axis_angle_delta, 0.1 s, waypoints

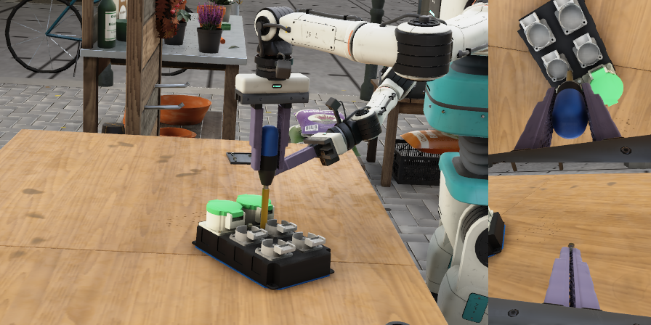R 464 1 837, 80 47 -37, 40 -88 -24, 3. L 452 321 946, 0 -2 -100, 90 43 -1, 36. Base. Camera 337 1789 1363, 10 -96 -27, -99 -12 6

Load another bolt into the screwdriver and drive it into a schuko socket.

right position: -1.6 4.8 -1.0; rotation: -0.36 -0.90 0.23 15.4; gripper: 0.0
left position: -0.1 -0.2 -0.6; rotation: 0.96 0.23 -0.17 1.6; gripper: 0.0
base: 0.0 0.0 0.0
